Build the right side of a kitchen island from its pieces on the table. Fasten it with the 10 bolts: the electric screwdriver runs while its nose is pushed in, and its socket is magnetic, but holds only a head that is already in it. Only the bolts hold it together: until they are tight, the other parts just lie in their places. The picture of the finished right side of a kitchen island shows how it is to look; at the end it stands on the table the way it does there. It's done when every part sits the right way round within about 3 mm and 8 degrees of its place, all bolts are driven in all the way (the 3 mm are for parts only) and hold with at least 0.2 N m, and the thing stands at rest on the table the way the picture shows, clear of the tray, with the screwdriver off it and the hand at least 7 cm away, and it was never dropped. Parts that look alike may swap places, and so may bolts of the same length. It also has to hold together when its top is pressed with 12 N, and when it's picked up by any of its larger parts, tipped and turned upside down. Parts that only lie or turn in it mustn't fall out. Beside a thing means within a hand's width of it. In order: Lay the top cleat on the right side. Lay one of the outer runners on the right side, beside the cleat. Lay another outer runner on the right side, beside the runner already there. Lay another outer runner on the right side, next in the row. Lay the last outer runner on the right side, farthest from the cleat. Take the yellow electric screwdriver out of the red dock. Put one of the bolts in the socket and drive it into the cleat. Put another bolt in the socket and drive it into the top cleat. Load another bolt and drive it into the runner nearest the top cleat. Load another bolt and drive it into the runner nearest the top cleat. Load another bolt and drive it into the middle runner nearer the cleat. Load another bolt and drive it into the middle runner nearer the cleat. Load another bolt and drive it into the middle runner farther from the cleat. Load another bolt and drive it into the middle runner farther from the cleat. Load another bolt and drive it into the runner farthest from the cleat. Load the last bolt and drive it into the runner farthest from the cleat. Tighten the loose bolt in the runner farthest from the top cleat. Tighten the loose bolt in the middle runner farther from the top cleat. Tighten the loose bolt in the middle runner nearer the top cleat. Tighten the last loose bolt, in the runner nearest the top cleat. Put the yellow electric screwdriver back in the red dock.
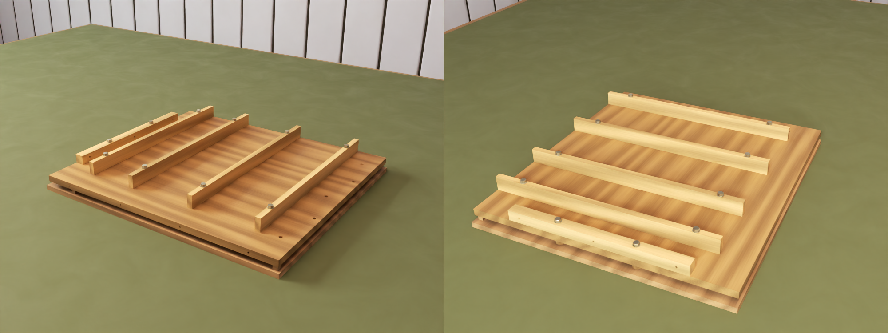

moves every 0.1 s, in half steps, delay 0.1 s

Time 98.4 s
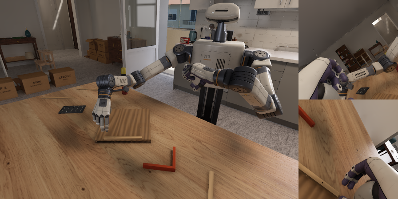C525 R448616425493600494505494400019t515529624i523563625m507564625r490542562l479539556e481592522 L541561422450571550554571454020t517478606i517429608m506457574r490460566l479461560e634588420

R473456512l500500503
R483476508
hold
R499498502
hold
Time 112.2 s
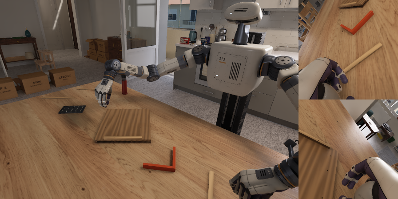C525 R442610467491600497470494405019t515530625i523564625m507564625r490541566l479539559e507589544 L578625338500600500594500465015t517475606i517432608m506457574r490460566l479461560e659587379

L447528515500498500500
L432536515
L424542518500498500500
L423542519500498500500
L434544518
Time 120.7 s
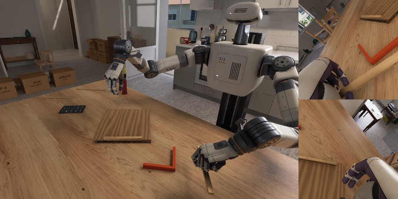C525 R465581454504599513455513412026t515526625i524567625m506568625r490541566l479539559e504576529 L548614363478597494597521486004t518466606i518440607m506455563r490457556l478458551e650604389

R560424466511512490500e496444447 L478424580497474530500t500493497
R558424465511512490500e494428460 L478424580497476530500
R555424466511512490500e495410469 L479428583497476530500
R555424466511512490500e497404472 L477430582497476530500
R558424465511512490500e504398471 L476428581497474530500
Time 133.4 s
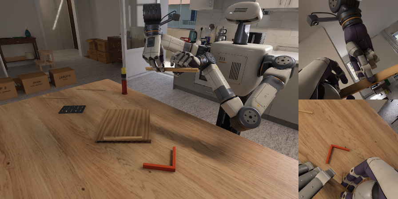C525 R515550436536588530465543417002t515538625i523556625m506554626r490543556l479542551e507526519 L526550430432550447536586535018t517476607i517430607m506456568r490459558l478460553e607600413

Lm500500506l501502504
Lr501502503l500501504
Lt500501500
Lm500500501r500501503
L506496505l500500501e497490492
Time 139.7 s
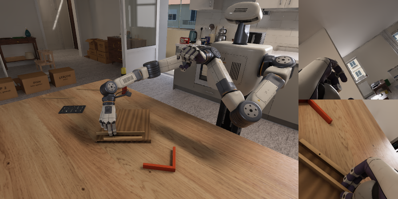C525 R457632430503600500508499400001t515538625i523555625m506554626r490543556l479542551e507573512 L533545435432550447536586535020t517478607i517429607m506456574r490460566l478461559e604592410

R500502500
hold
R500504500
Ri499494498
hold
hold
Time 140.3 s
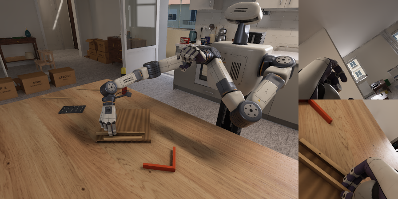C525 R457632430503600499508499400000t515540624i523554625m506553625r490543556l479542551e507573512 L533545435432550447536586535020t517478607i517429607m506456574r490460566l478461559e604592410

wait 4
Re506524496
hold
hold
Rt502513496
hold
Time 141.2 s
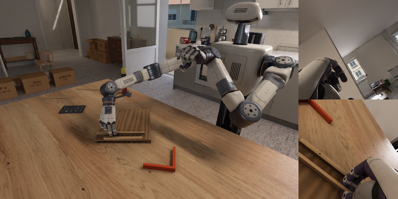C525 R457632430503600499508499400000t515540624i523554625m506553625r490543556l479542551e507576512 L533545435432550447536586535020t517478607i517429607m506456574r490460566l478461559e604592410

hold
Rt501512496
Rt501509497i499496499m500495498
Rt501507497i500497499m500496498
Rt501506498i500498499m500497499l500500501
Rt500505498r500500501
Rt500503500i499499500m500499500
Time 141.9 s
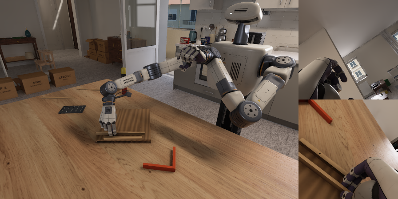C525 R457632430503600499508499400000t515540624i524555625m506553625r490543556l479542551e507576512 L533545435432550447536586535020t517478607i517429607m506456574r490460566l478461559e604592410

Rt499500500i499500500m500501500r500500499l500500499
Rt500498500i500503500m500503500r500500499l500500499
Rt500497500i500504500m500504500
Rt500497500i500502500m500504500r500499502l500499501
Rt500497500l500499502
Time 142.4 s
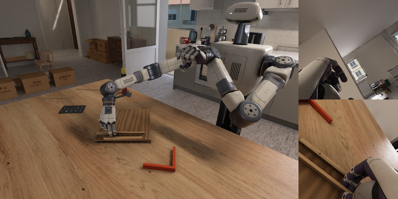C525 R457632430503600500508499400004t515538624i523558625m506556625r490543556l479542551e507576512 L533545435432550447536586535020t517478607i517429607m506456574r490460566l478461559e604592410

Rt500497500
Rt500495500i500501500m500504500
Rt500494500i500504500m500506500r500499504l501499503
Rt500494500m500507500r500499505l500499504
Rt500494500m500508501r500499506l500499505
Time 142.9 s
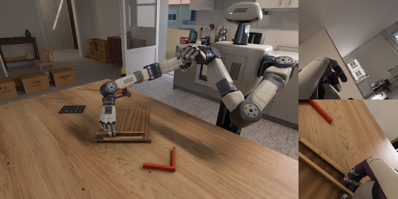C525 R457632431503600499508499400013t515532624i523561625m506559624r490541561l479540555e507576512 L533545436432550447536586535020t517478607i517429607m506456574r490460566l478461559e604592410

Rt500497500i501501500m501507502r500499505l500499504
R501492498t500501500m501507502l500499503
R501474498m501506502
R489450504m500505502r500500501
R474432514m500499500
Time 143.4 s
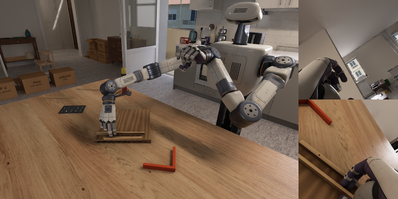C525 R457628431503600500508499400018t515531624i524562625m507567626r490540566l479539559e507575513 L533545435432550447536586535020t517478607i517429607m506456574r490460566l478461559e604592410

R458428518m500496499
R453432516m500495499
R460444510
R472458507e525440426
R486474507e530450430
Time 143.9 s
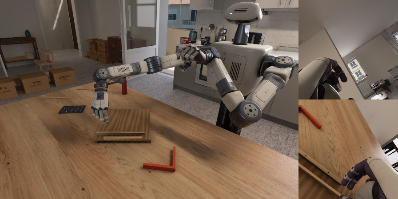C525 R448613434503600499508499400016t515531624i524562625m507562625r490540566l479539559e509562502 L533545435432550447536586535020t517478607i517429607m506456574r490460566l478461559e604592410

hold
R499498502
hold
hold
hold
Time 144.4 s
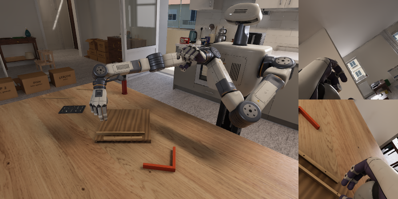C525 R447612435503600499508499400016t515531624i524562625m507562625r490540566l479539559e511559497 L533545436432550447536586535020t517478607i517429607m506456574r490460566l478461559e603593410

hold
L501500498
R500500500
Re504492491
hold
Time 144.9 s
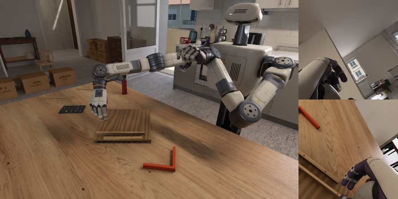C525 R447612435503600500508499400016t515531624i524562625m507562625r490540566l479539559e511559497 L533545435432550447536586535020t517478607i517429607m506456574r490460566l478461559e604593410

hold
hold
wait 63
Rt500497501i500505502m500498499
Rt500486503i498518504m499488489
Rt500470502i497531502m499480470
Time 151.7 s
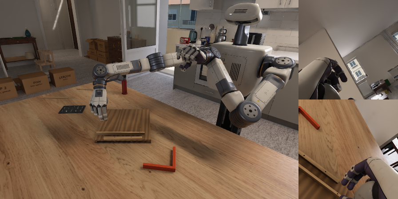C525 R447612435503600500508499400021t515527625i524569628m506558622r490540566l479539559e511558496 L533545435432550447536586535020t517478607i517429607m506456574r490460566l478461559e604593410

Rt500463498i494535497m499486460
Rt501470496i495526495m501495464
Ri494514496m501501480
Rt500493498m501500492
Rm500500497
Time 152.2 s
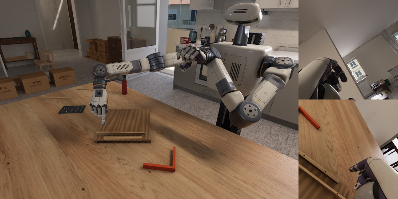C525 R447612435503600500508499400071t515489623i516605624m506544576r490540566l479539559e511558496 L533545435432550447536586535020t517478607i517429607m506456574r490460566l478461559e604593410

hold
Rm500500499
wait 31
R500496500t500511502i500495502
R498474499t500517500i500489502e488496521
R497446501t500517497i500489501e481488535
R499414502t500512491i500488496
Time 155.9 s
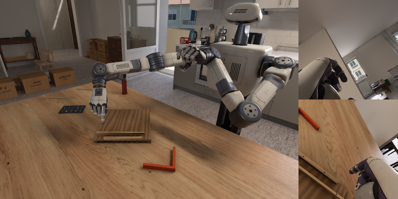C525 R447607435503600500508499400051t515504623i515595626m506544575r490540566l479539559e510557500 L533545435432550447536586535020t517478607i517429607m506456574r490460566l478461559e604592410

R501398503t501512484i500490491
R502394501t501510486i501486482e508438488
R505400503t501512491i501488486
R507406514t501511497i501490492
R508402535t501505499i501490498
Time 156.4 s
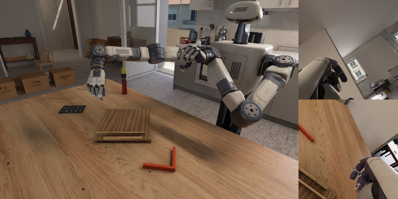C525 R448583436503600499508499400024t516521607i516576608m506544575r490540566l479539559e510545500 L533545435432550447536586535020t517478607i517429607m506456574r490460566l478461559e605592409

R509410561499502502500i500495500e454506618
R514428588i501495500 Le496502500
R521458602i500498500
R524474610t500502500
R527492614t499501500i500498499
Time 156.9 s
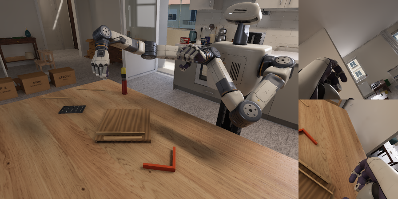C525 R451568455501600499507499400018t517523606i517568608m506544574r490540566l479539559e501548531 L533545435432550447536586535020t517478607i517429607m506456574r490460566l478461559e604592410

R525498617500500500500t500504499i501495498m500500498r500500498l500500499
R523502617t500506498i501493497m500500497r500500497l501500497
R523502617t501501500i500502501m500500501r500500501l500500501
R523506617m500500502r500500502
R523518612500500500500t500498501m500500502r500500502l500500502
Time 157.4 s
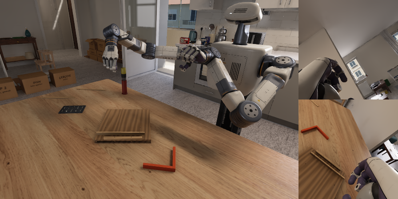C525 R457568483500600499507499400014t517526606i518567607m506543574r490540566l479539559e503554560 L533545435432550447536586535020t517478607i517429607m506456574r490460566l478461559e604592410

R521536607
R519560592
R516584571
R510604544
R505612522
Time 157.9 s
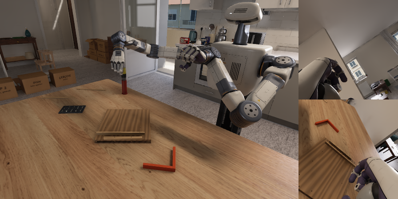C525 R461583503500600499507499400015t517526606i517568608m506544574r490540566l479539560e512558581 L533545435432550447536586535020t517478607i517429607m506456574r490460566l478461559e604592409

R500612509502502501500
R499598502
R498580499
R498552499
R497526501
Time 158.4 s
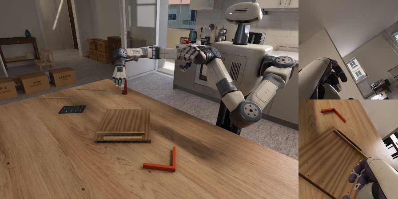C525 R461605504500600500506500400015t517526606i517568608m506544574r490540566l479539560e514561585 L533545435432550447536586535020t517478607i517429607m506456574r490460566l478461559e604592410

hold
hold
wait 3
B500496499
B500486497
B500472494
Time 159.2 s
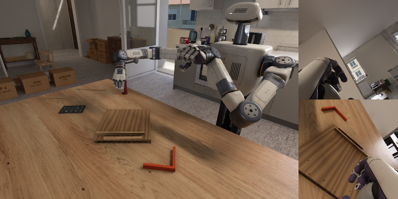C525 R460605505499600500506500400015t517526606i517568608m506544574r490540566l479539560e513561587 L533545436432550447536586535020t517478607i517429607m506456574r490460566l478461559e602592411

B500458492
B501446490
R497504503 B502438488
B502436487
B502435486
